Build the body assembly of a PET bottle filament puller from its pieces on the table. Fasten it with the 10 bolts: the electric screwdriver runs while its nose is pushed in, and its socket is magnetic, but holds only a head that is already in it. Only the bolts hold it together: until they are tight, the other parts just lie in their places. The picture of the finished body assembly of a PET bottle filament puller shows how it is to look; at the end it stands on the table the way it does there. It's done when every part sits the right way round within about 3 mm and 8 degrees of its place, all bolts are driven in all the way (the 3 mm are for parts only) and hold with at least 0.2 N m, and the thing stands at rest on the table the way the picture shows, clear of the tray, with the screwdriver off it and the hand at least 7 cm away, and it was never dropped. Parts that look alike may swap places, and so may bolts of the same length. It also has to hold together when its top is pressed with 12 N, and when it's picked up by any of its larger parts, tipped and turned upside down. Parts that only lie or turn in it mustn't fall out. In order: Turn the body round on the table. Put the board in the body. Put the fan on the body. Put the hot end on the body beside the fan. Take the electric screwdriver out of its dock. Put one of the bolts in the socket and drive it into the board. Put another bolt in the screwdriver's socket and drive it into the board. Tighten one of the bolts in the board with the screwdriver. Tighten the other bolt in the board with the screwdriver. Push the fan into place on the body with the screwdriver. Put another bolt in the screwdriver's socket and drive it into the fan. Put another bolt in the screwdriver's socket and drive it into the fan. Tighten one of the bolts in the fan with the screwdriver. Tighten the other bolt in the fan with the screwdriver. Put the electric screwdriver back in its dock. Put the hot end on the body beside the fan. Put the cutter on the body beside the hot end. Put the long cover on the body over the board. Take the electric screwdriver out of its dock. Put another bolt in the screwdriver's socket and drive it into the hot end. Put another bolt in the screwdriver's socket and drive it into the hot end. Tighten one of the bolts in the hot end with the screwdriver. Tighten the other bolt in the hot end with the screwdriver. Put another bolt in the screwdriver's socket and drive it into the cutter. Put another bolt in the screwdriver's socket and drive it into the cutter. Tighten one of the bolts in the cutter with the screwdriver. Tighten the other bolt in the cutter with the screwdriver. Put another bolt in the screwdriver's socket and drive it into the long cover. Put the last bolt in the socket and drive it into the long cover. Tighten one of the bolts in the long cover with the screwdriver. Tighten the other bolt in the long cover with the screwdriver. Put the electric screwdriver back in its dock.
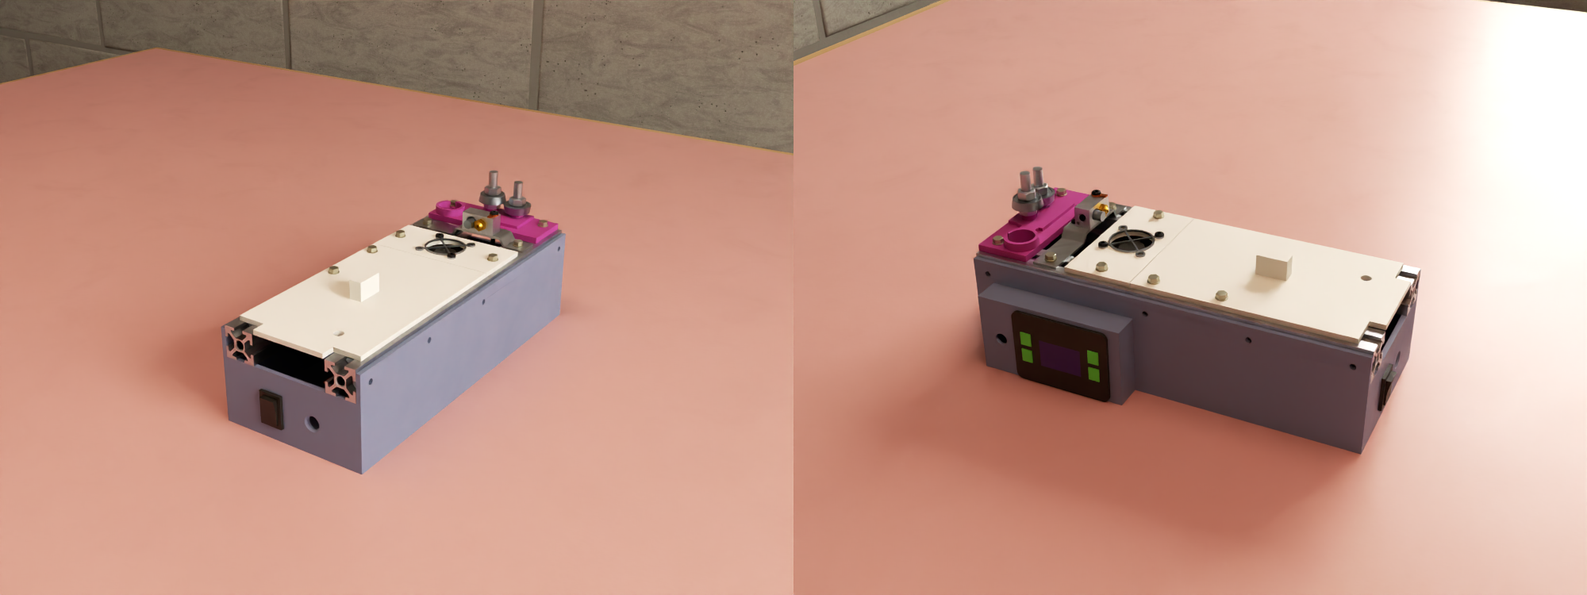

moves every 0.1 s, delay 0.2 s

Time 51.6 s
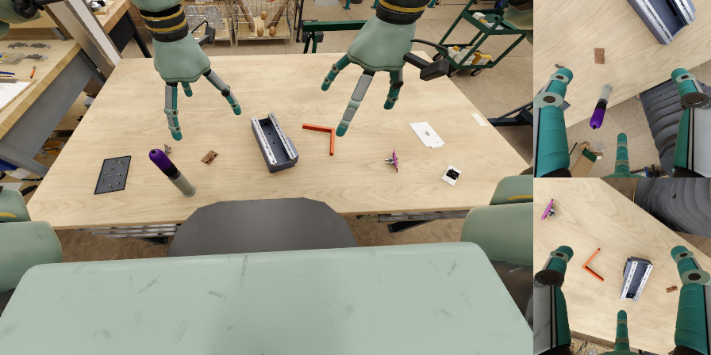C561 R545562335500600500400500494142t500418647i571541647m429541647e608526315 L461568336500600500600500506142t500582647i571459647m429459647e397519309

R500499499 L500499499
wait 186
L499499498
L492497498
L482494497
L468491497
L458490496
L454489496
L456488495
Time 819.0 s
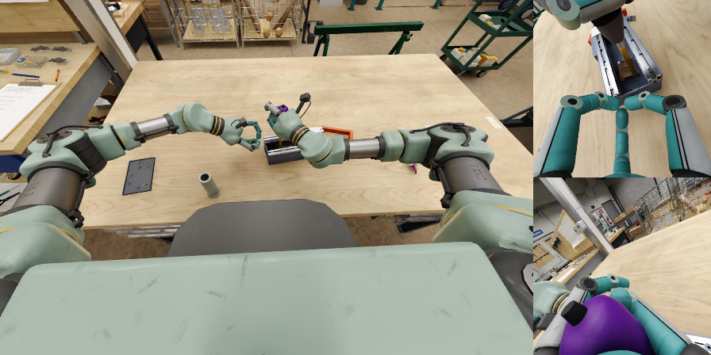C561 R501601370440504580538590523012t500503636i487492557m519487585e603580310 L495630359580558514522493403008t500512633i510494633m490494632e397579304

Ri526521462
Ri528521464
hold
Ri526521462
Ri528521464
hold
Ri526521462
Ri528521464
hold
Ri526521462
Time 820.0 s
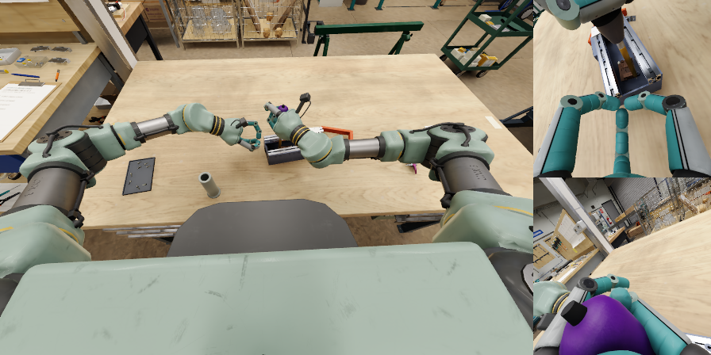C561 R501601370440504580538590523012t500503636i487492557m519487585e603580310 L495630359580558514522493403008t500512633i510494633m490494632e397579304

Ri528521464
hold
Ri526521462
Ri528521464
hold
Ri526521462
Ri528521464
hold
Ri526521462
Ri528521464
hold
Ri526520462
Ri528521464
hold
Ri526521462
Ri528521464
hold
Ri526521462
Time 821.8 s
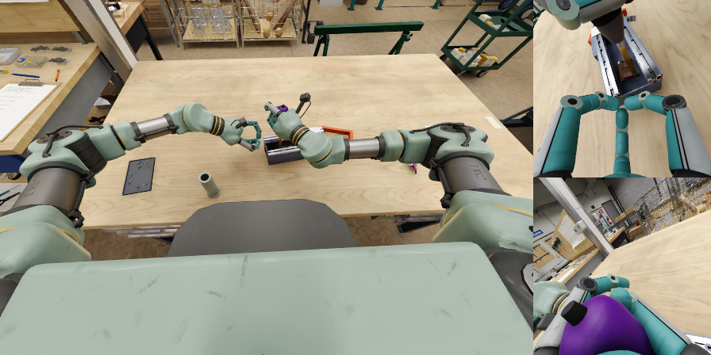C561 R501601370440504580538590523012t500503636i487492557m519487585e603580310 L495630359580558514522493403008t500512633i510494633m490494632e397579304

Ri528521464
hold
Ri526521462
Ri528521464
hold
Ri526521462
Ri528521464
hold
Ri526521462
Ri528521464
hold
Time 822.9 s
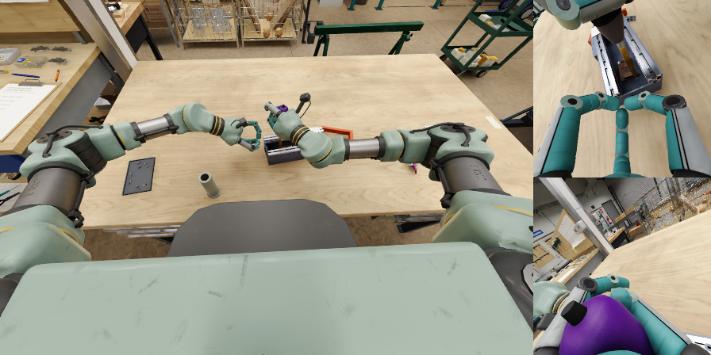C561 R501601370440504580538590523012t500503636i487492557m519487585e603580310 L495630359580558514522493403008t500512633i510494633m490494632e397579304

Ri526520462
Ri528521464
hold
Ri526521462
Ri528521464
hold
Ri526521462
Ri528521464
hold
Ri526521462
Ri528521464
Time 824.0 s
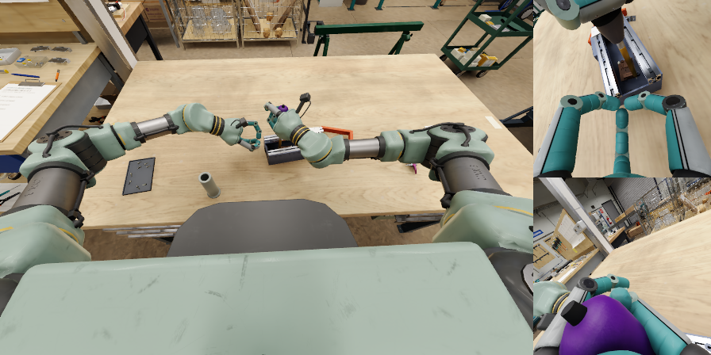C561 R501601370440504580538590523012t500503636i487492557m519487585e603580310 L495630359580558514522493403008t500512633i510494633m490494632e397579304

hold
Ri526520462
Ri528521464
hold
Ri526521462
Ri528521464
hold
Ri526521462
Ri528521464
hold
